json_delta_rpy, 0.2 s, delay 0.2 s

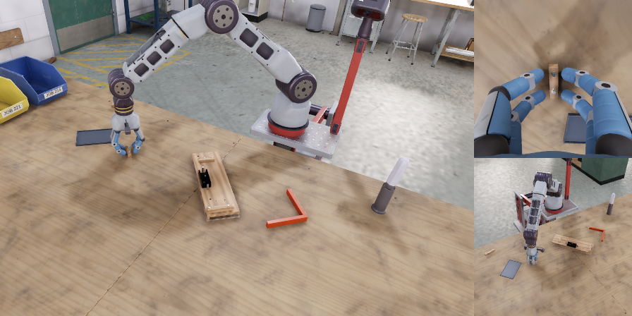R 777 -451 22, 0 0 -100, 73 -69 0, 24, tips 19 -20 147, 18 20 146, -18 20 146, -18 -20 147. Base. Camera 1562 265 764, -75 -28 -59, -42 91 9

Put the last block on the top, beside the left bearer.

{"arm": {"position": {"x": 0.9, "y": -0.2, "z": 0.9}}}
